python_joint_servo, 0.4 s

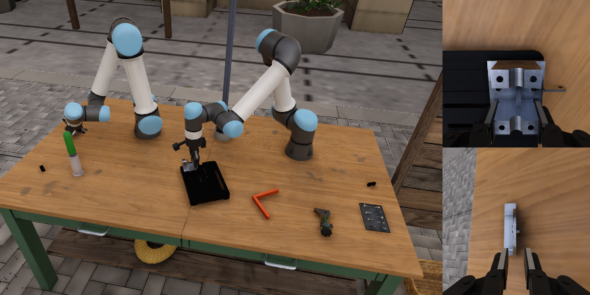R joints -60 8 145 163 132 -54, 219 -751 77, -51 -45 -73, 2 85 -53, 18. L joints 47 21 108 129 90 164, 340 -80 72, 0 0 -100, -89 -45 0, 39. Camera 1505 226 1048, -79 -12 -60, -18 98 3
right.servo_j([-1.052, 0.133, 2.531, 2.841, 2.299, -0.940])
right.gripper.move(0.018)
left.servo_j([0.826, 0.369, 1.883, 2.251, 1.572, 2.860])
left.gripper.move(0.039)

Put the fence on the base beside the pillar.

left.servo_j([0.827, 0.385, 1.894, 2.278, 1.572, 2.861])
left.gripper.move(0.029)
